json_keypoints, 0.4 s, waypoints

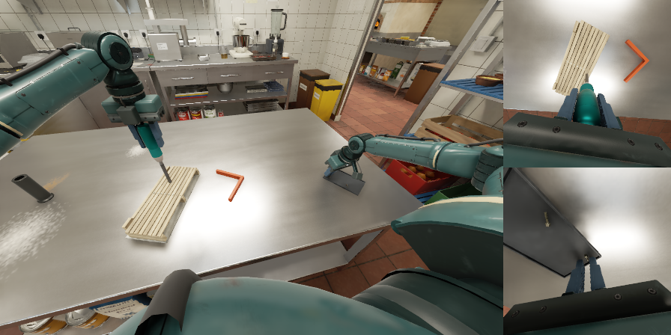R 484 -536 21, 33 1 -95, -2 100 0, 11. L 571 90 273, 1 0 -100, -27 -96 0, 35. Base. Head -21 42. Camera 108 -30 531, 69 -26 -67, -35 -93 0
{"right": {"points": [445.1, -537.4, 134.2, 484.6, -552.0, 20.7, 484.0, -521.0, 20.8]}, "left": {"points": [569.5, 89.5, 392.7, 563.5, 63.2, 272.6, 578.1, 115.8, 272.8]}, "base": [0.0, 0.0, 0.000], "head": [-0.363, 0.733]}

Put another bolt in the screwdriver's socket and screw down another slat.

{"right": {"points": [445.1, -537.5, 132.2, 484.6, -552.0, 18.7, 484.0, -521.0, 18.8]}, "left": {"points": [570.0, 90.6, 393.6, 568.6, 80.4, 273.6, 573.8, 99.7, 273.6]}, "base": [-0.1, -0.4, 0.001]}
